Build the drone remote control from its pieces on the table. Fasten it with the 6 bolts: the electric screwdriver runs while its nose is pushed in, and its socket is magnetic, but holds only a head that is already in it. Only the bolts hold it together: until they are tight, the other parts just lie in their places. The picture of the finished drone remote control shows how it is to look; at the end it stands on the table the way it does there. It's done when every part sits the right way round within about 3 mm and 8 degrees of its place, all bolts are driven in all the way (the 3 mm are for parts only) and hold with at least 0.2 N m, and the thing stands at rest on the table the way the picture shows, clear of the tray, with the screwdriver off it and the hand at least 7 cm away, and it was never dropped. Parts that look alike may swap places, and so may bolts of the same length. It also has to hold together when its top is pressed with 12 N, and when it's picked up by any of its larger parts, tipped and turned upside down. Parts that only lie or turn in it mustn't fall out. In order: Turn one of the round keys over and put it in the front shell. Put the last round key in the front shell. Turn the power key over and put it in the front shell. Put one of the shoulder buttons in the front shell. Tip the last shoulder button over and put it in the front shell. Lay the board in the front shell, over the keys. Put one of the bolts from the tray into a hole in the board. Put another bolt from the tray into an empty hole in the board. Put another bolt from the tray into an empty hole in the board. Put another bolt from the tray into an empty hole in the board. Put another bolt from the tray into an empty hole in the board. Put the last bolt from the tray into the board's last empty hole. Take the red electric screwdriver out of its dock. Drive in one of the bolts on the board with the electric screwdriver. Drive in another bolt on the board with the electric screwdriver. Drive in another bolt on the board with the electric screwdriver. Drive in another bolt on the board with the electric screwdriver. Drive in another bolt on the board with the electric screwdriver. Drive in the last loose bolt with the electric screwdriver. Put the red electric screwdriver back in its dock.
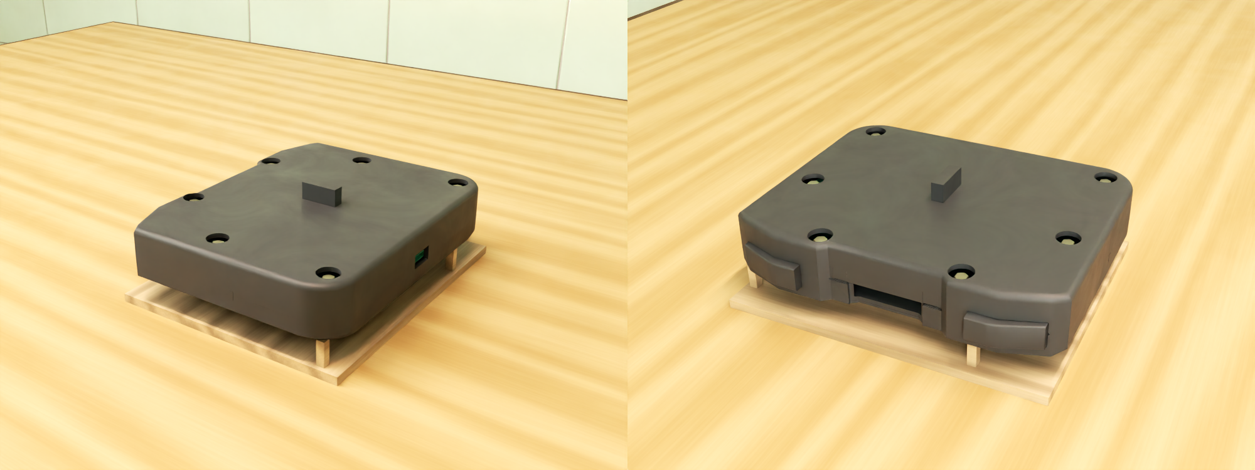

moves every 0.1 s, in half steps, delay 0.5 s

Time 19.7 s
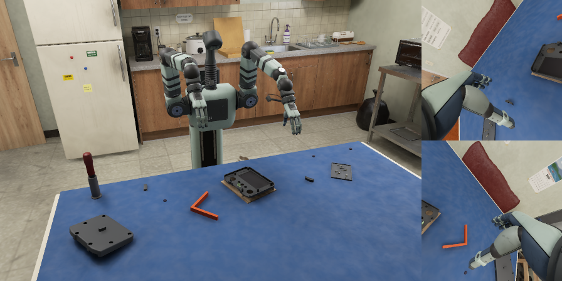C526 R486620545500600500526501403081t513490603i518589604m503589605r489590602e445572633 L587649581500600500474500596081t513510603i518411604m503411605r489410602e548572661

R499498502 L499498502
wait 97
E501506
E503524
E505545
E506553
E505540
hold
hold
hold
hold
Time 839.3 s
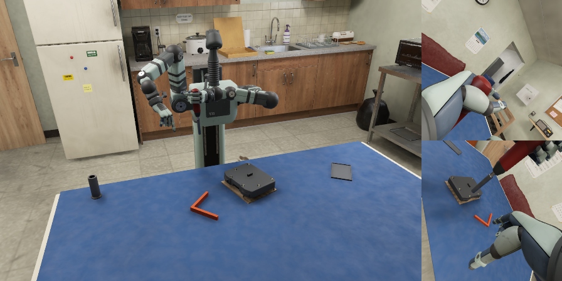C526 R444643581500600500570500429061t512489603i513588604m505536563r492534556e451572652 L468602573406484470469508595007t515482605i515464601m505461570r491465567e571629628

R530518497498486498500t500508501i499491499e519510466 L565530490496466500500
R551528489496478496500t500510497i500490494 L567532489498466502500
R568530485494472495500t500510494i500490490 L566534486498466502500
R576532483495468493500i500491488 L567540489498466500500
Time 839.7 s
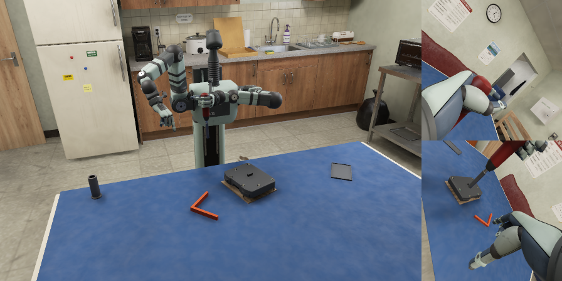C526 R445643581500600500570500429061t512489603i513588604m505536563r492534556e451572652 L480607571415483451449509586007t515482605i515464601m505461570r491465567e576630629

R580534482497464494500i501491491 L569546493498468500500
R582536480497462492500i501490495 L567552491498474500500
R582534480497464492500t499495492i501490499 L561556488498480498500
R587534478495464491500t499500488i501490500 L545554490500488498500
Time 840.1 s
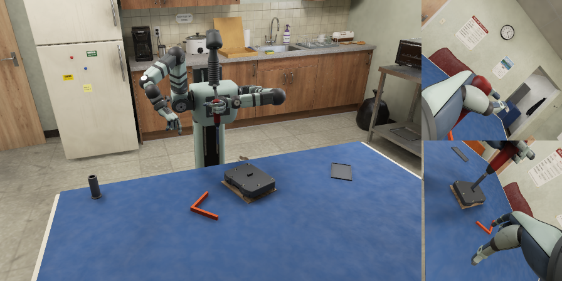C526 R453648579502600498579497439047t512497603i513576602m505536563r492534556e454574647 L495615567430481431429510569007t515482605i515464601m505461570r491465567e580626632

R591538477497464492500t499505490i501489500 L529550495502494500500
R591540477497464492500t500509493i501489500 L516538500
R591542477497464492500t501510496i501495500e502558436 L510524501
R589542477499466492500t502511499i501495500 L504510502
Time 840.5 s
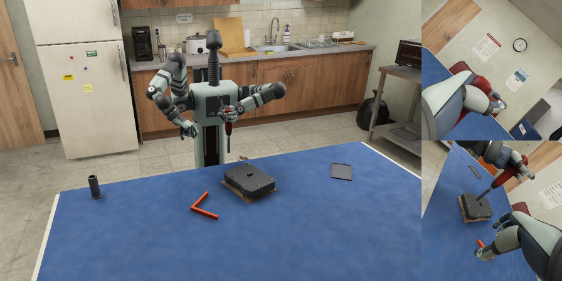C526 R471656574509600497592491462032t513506602i513565591m505536563r492534556e455578637 L511626564446479418416511552007t515482605i515464601m505461570r491465567e581619634

R587542478499470492500t501511500
R587546478499472492500t501510500
R587550478501474492500t501510500i500499500
R585554478501476494500t500500499i500498499 L502498502
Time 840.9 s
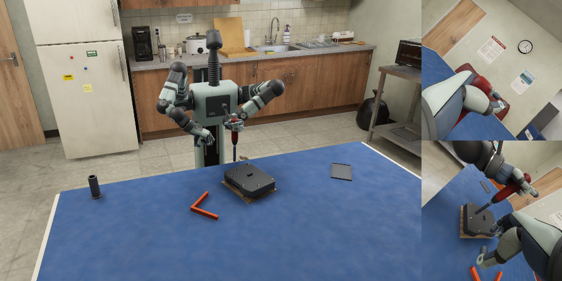C526 R491665568515599498598485490020t513511591i515552592m505536563r492534556e457587624 L517636562450479416414511549007t515482605i515464601m505461570r491465567e578615635

R578554480500480496500t500499498i500496498m500500498r500500498
R564554484498490496500t500501498i501494497m500500497
R545550488498498498500r500500497
R528538497t501504499m500500497
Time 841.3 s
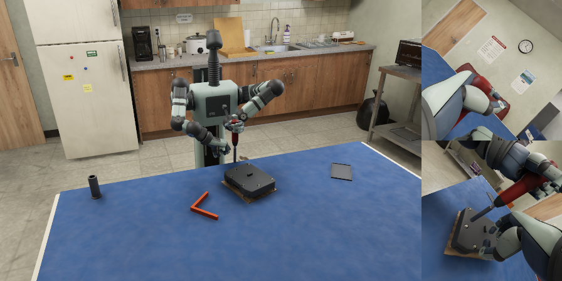C526 R510675563520598503597479513006t514524591i516549592m505536563r492534556e459603611 L517637562450479416413511549007t515482605i515464601m505461570r491465567e578615635

R514526501t500503499m500500497r500500498
R506512503t500503499r500500498
Rt500502502i499506503m500501503r500500503
Rt500501502
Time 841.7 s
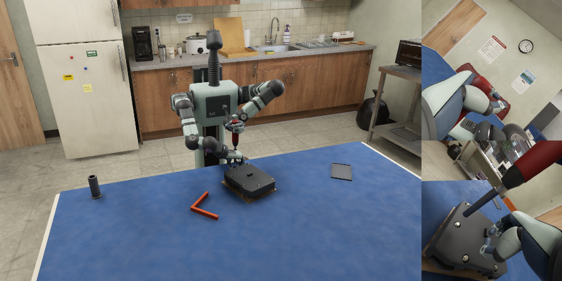C526 R526687558523597506594476524002t514526589i516545590m505536560r492534554e463627601 L517637562450479416413511549007t515482605i515464601m505461570r491465567e578615635

hold
Rm500500502
hold
hold
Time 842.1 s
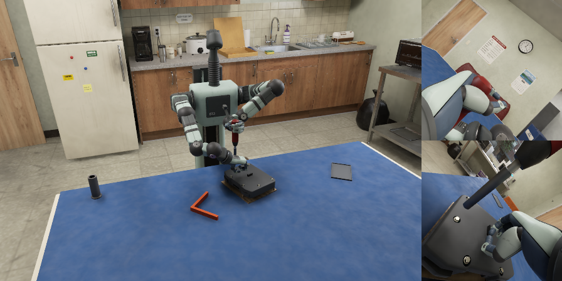C526 R529693557523597506594477524000t515530588i517543589m505536557r492534552e465636600 L517637562450479416413511549007t515482605i515464601m505461570r491465567e578615635

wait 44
R499500506 L500500502
R499506508 L502510502498500500500
R501514508500498500500 L502520502
R501514508 L502524502498500498500
R499512506 L502520502
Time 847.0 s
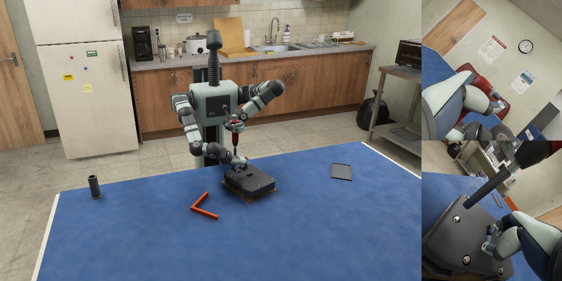C526 R529693557523597506594477524000t515530590i516549592m505537562r492534555e465636600 L517637562450479416413511549007t515482605i515464601m505461570r491465567e578615635

L502510502
hold
L500498504500500500500
hold
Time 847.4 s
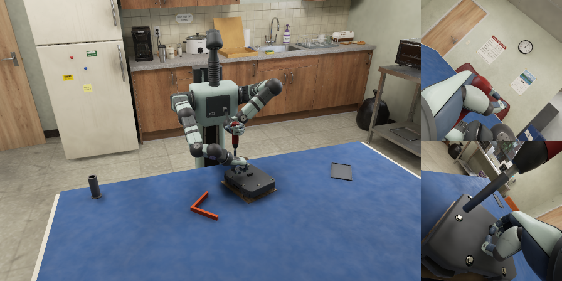C526 R529695557523597506594476525000t515530590i516549592m505537562r492534555e465637600 L517640562450478416414512549007t515482605i515464601m505461570r491465567e575614634

hold
hold
hold
hold
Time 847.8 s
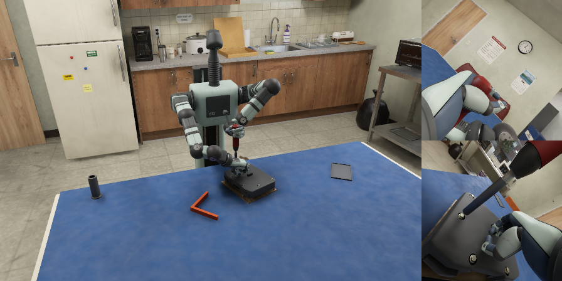C526 R529696557523597506594476525000t515530590i516549592m505537562r492534555e466638600 L518643562450478416414513549007t515482605i515464601m505461570r491465567e573614634

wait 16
L500500502
L500504502
L500506502500500498500
L500504502
L500502502
L502502504
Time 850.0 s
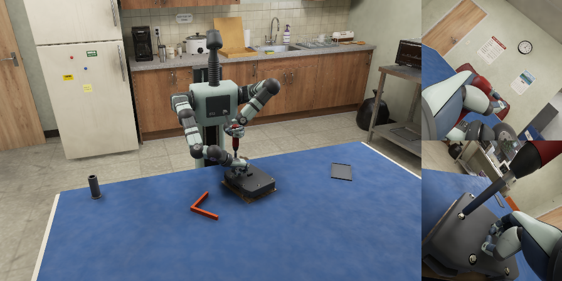C526 R529696557523597506594476525000t515530590i516549592m505537562r492534555e466638600 L517643562450477417414513549007t515482605i515464601m505461570r491465567e572614634

L502502504
L502502504
L502504502
L500498502
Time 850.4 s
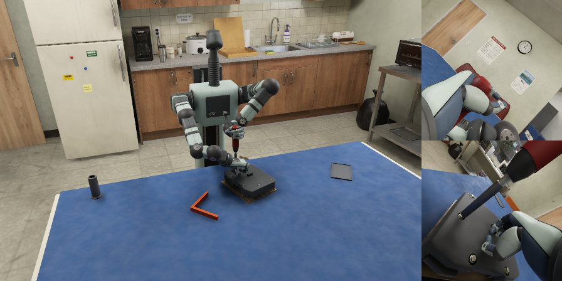C526 R529696557523597506594476525000t515530590i516549592m505537562r492534555e466638600 L517644562450478417414514549007t515482605i515464601m505461570r491465567e571614633

hold
hold
hold
hold
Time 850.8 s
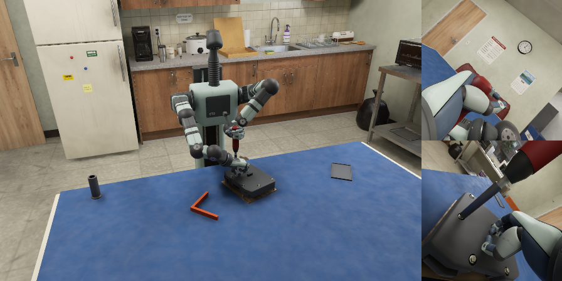C526 R529696558523597506594476525000t515530590i516549592m505537562r492534555e466638600 L517644562450478417414514549007t515482605i515464601m505461570r491465567e571614633

hold
hold
hold
hold
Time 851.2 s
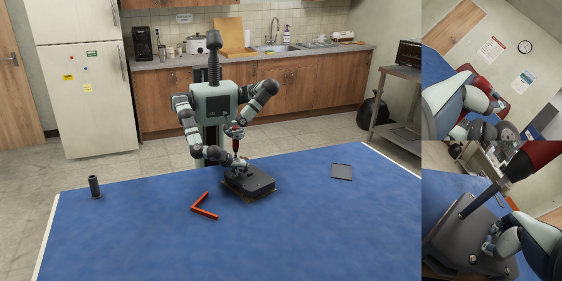C526 R529696557523597506594476525000t515530590i516549592m505537562r492534555e466638600 L517644562450478417414513549007t515482605i515464601m505461570r491465567e571614633

hold
hold
hold
hold
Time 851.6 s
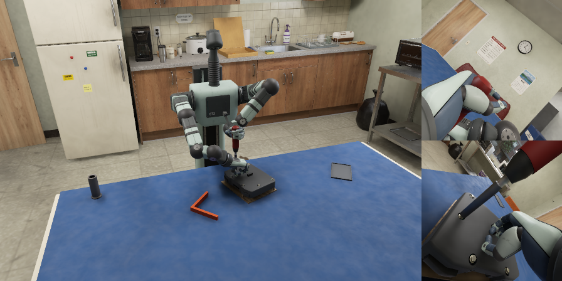C526 R529696557523597506594476525000t515530590i516549592m505537562r492534555e466638600 L517644562450478417414513549007t515482605i515464601m505461570r491465567e571614633

hold
hold
hold
hold
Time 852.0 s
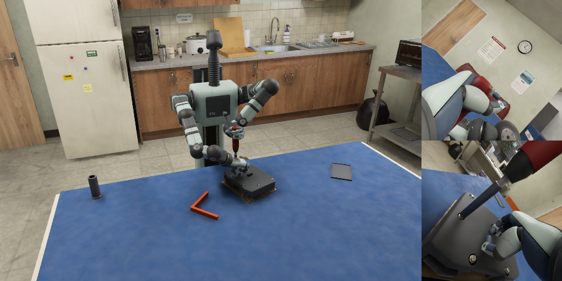C526 R529696557523597506594476525000t515530590i516549592m505537562r492534555e466638600 L517644562450478417414513549007t515482605i515464601m505461570r491465567e571614633

hold
hold
hold
hold
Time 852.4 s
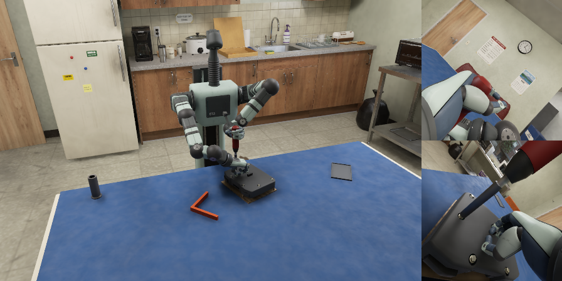C526 R529696557523597506594476525000t515530590i516549592m505537562r492534555e466638600 L517644562450478417414513549007t515482605i515464601m505461570r491465567e571614633

hold
hold
hold
hold
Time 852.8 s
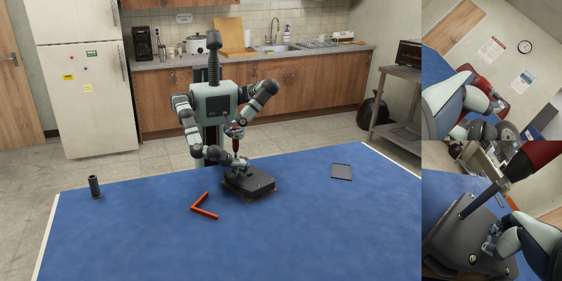C526 R529696557523597506594476525000t515530590i516549592m505537562r492534555e466638600 L517644562450478417414513549007t515482605i515464601m505461570r491465567e571614633

hold
L502502504
L502506504
hold
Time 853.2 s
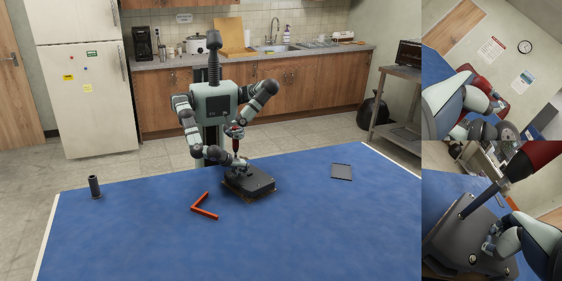C526 R529696557523597506594476525000t515530590i516549592m505537562r492534555e466638600 L517644562450478417414513549007t515482605i515464601m505461570r491465567e571614633

L500506502
hold
L500506502
L502506502
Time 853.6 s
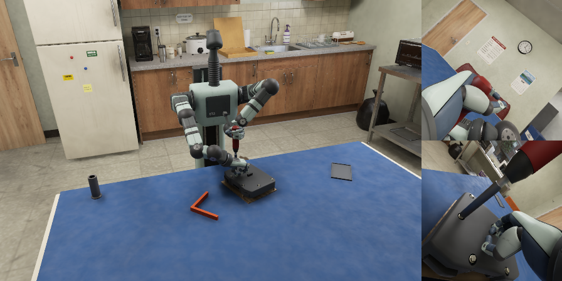C526 R529696557523597506594476525000t515530590i516549592m505537562r492534555e466638600 L517645562450478417414513548007t515482605i515464601m505461570r491465567e571614633

L502506502
hold
hold
hold
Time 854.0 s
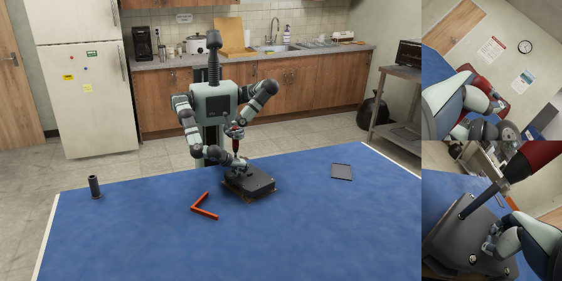C526 R529696558523597506594476525000t515530590i516549592m505537562r492534555e466638600 L517645562450478416414513549007t515482605i515464601m505461570r491465567e571614633

hold
hold
L500504502
L500506502
